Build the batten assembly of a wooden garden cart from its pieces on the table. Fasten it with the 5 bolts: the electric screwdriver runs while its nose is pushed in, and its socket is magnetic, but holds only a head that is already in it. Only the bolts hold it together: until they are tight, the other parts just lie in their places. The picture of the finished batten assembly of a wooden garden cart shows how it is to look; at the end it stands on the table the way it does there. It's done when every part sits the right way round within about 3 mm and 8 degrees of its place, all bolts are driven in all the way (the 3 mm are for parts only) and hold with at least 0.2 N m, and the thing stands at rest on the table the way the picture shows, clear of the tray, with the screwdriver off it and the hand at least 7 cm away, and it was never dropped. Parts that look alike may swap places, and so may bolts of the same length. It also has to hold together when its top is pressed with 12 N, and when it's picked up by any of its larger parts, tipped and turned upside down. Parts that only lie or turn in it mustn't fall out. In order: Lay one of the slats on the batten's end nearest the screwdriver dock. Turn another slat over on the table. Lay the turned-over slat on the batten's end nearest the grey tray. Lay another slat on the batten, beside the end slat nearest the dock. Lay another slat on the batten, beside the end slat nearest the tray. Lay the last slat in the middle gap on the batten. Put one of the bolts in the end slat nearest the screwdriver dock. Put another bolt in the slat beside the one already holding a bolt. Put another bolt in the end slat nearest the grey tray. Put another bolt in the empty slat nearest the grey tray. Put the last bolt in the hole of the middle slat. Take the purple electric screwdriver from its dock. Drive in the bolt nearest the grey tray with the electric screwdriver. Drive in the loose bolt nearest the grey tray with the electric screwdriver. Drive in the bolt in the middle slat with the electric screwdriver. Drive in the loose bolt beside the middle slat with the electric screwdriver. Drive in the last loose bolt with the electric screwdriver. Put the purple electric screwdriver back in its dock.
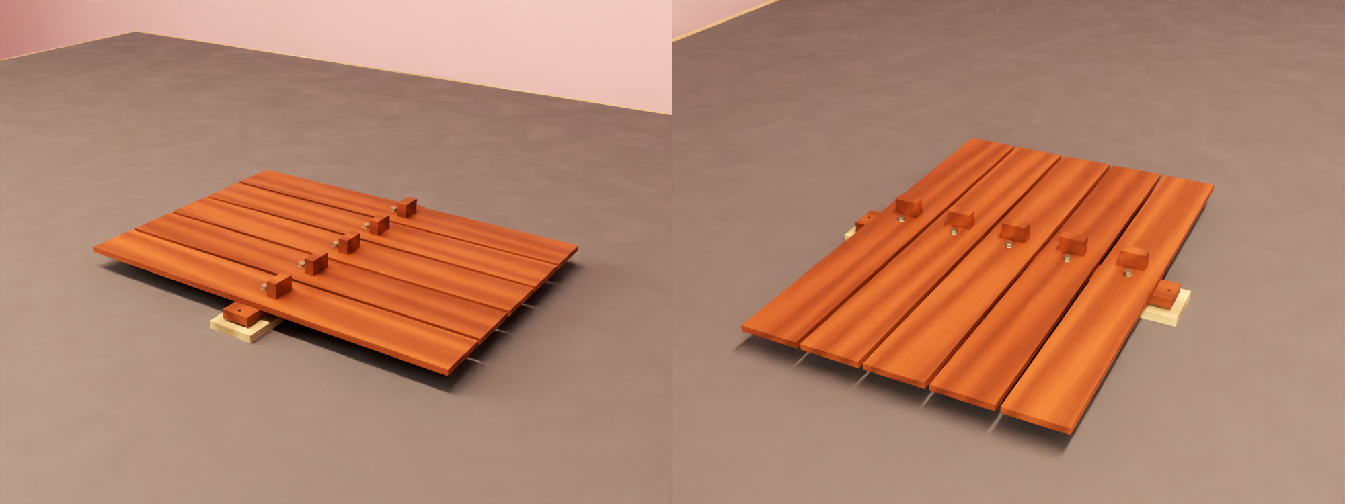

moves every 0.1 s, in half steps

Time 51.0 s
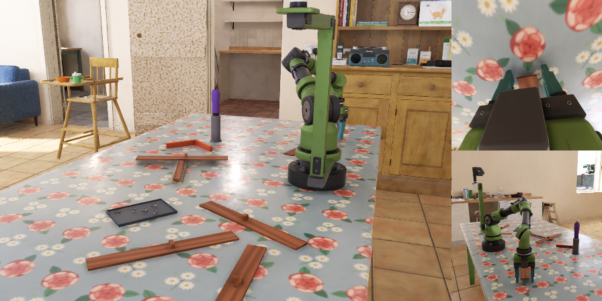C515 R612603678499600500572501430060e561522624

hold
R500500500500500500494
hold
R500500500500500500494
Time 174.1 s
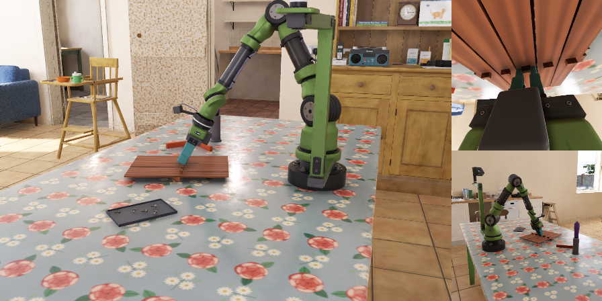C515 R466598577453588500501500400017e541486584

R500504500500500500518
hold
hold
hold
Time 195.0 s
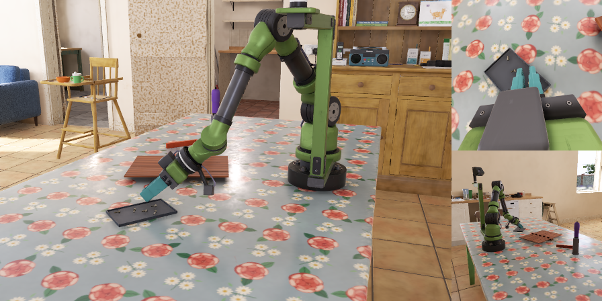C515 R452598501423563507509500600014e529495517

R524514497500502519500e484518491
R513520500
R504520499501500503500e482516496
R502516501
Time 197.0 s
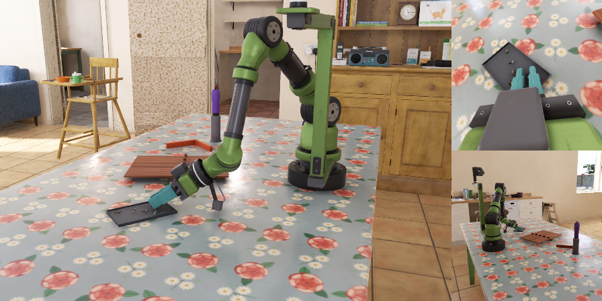C515 R455602500417555508510500600014e524499518

hold
hold
R502504501501500498497
hold
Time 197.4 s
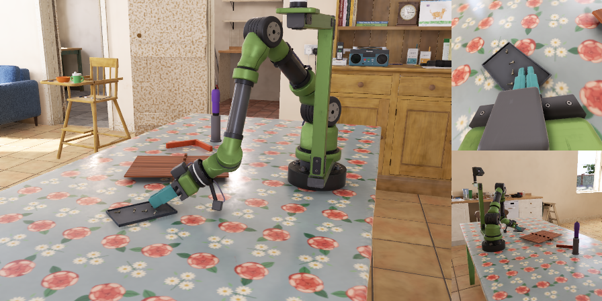C515 R455602501417555508510500600006e524499518

hold
hold
R500504500499500497497
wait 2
R500504500501500498505
hold
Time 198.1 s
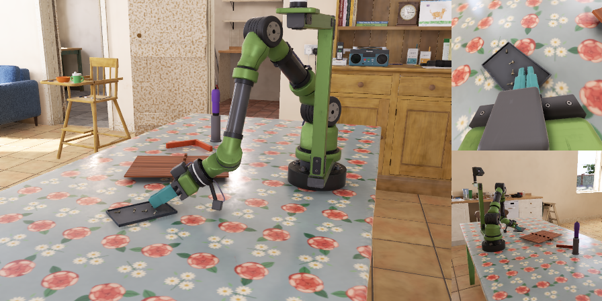C515 R455602501417555508510500599006e524499518

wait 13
R502502501
R501490503e500492515
R501472504e503478530
R501456515499498496500
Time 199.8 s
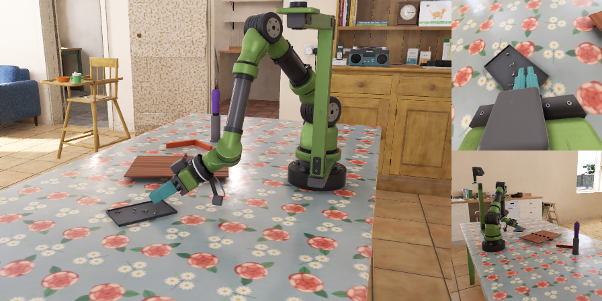C515 R456598501418556508510500600006e524497521

R504452528499498489500
R503462556498498479500
R502478580497498470500
R504490600499498464500
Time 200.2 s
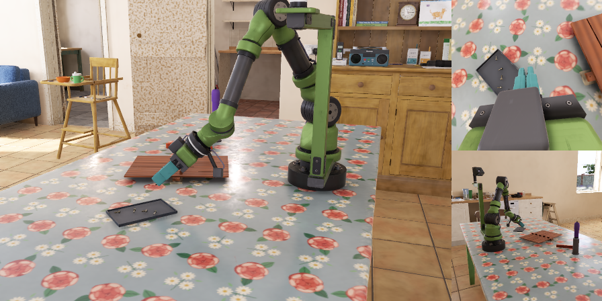C515 R456591515428570506508500600006e530487534

R506494607499498462500
R507498590498498468500
R504500566497498476500e509490537
R503502556498498480500
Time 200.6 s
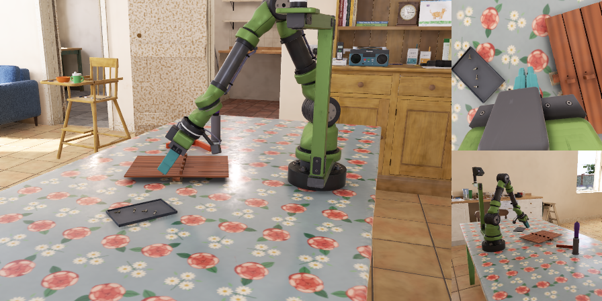C515 R458591533445584504507500600006e535482544

R503500556500498481500
R503500562500498479500
R506502567500498475500
R505500571498496472500
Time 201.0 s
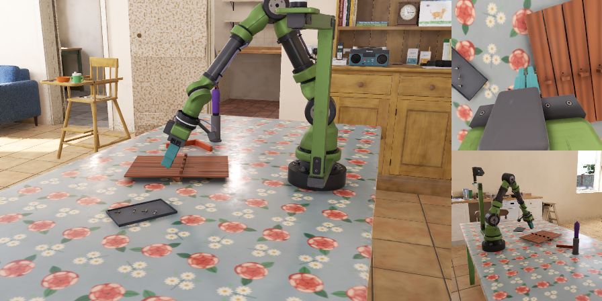C515 R458591544457590503506500600006e534483559

R505500583500496468500
R503500595499496464500
R502500599498496461500
R500500599499494462500
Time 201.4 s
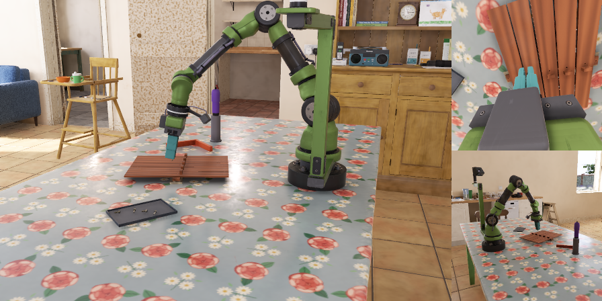C515 R459591565485599500503501600006e531488575

R501498601499494462500
R503498604501496463500
R505498602501498463500
R506500599501496465500
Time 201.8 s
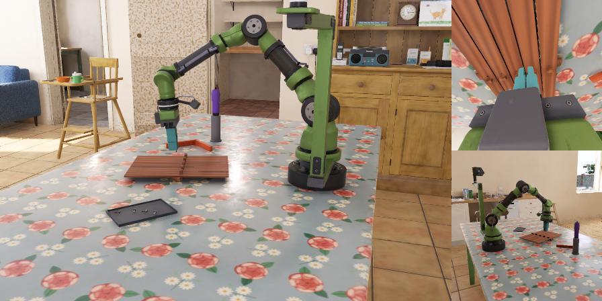C515 R460590587512599499500501600006e523497584

R507508582501496471500e464552528
R506520561500498479500
R504528535502500488500
R500528513
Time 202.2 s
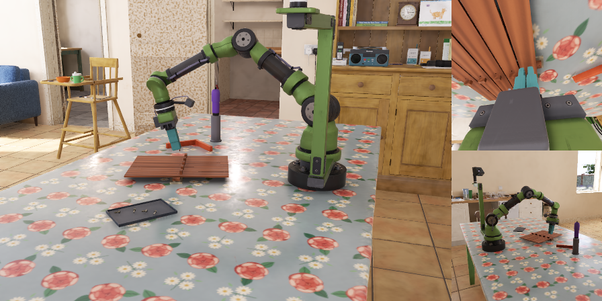C515 R461594598525597500499501600006e517507588

R499518502
hold
hold
hold
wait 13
